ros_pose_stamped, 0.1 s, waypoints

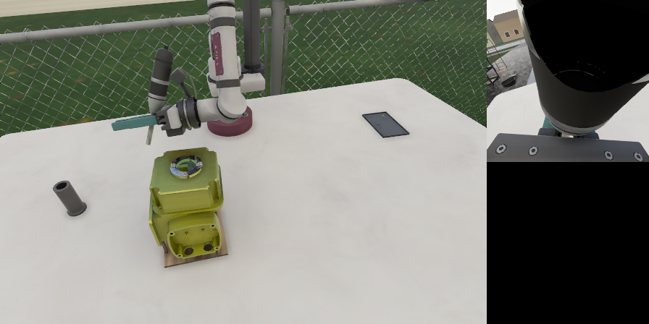R 313 -286 243, -15 -98 -11, -93 18 -33, 10. Camera 866 -125 561, -74 15 -65, 22 97 -4
pose: {position: {x: 0.3129, y: -0.2860, z: 0.2431}, orientation: {x: 0.381, y: -0.640, z: 0.513, w: 0.426}}
gripper: {position: 0.0095}

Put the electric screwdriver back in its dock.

pose: {position: {x: 0.3044, y: -0.3597, z: 0.2216}, orientation: {x: 0.435, y: -0.649, z: 0.452, w: 0.430}}
gripper: {position: 0.0003}
